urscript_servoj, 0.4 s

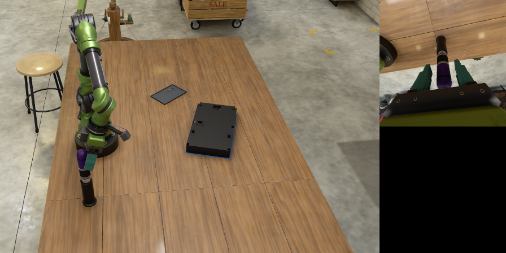R joints 65 1 -13 117 -40 79 87, 1 -312 955, -30 0 -96, 0 -100 0, 56. Camera 143 -1389 1902, 13 78 -61, 99 -14 3
servoj([1.1308, 0.0132, -0.2339, 2.0507, -0.7062, 1.3712, 1.5271])
rq_move(102)

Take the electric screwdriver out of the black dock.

servoj([1.1298, 0.0420, -0.3119, 2.1211, -0.6708, 1.2268, 1.5379])
